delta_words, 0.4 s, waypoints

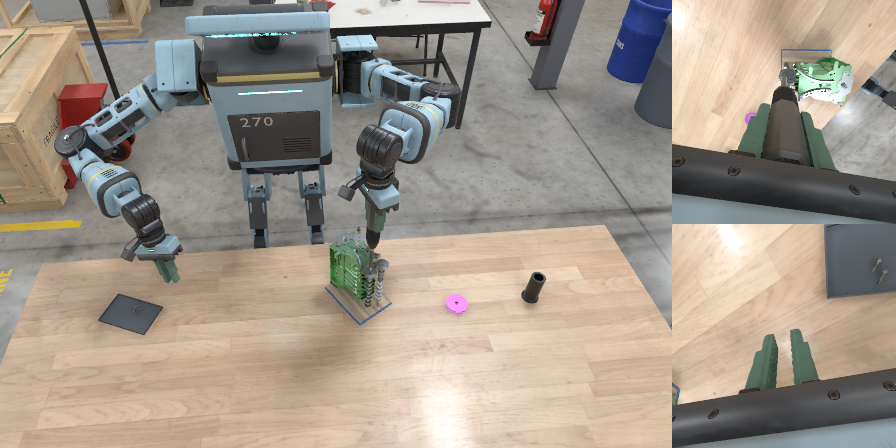R -451 1076 836, 20 94 -27, -94 26 21, 16. L 83 806 785, 0 100 0, -42 0 91, 31. Base. Camera 1191, 0 72 69, 100 0 0

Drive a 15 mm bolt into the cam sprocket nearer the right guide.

R left 80 down 40 near 10 tipaway 14 cw 22 tipleft 5 L right 1 up 1 near 1 tipaway 0 close 31 B500500500
